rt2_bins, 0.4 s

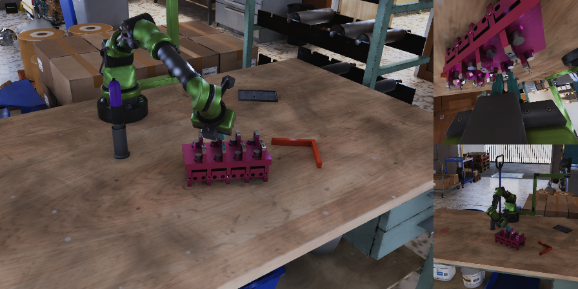R 476 76 121, -48 48 -73, -76 -65 7, 12. Camera 1270 -463 631, -72 49 -49, 55 84 2

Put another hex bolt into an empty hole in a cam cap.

0 120 138 166 121 127 140 223
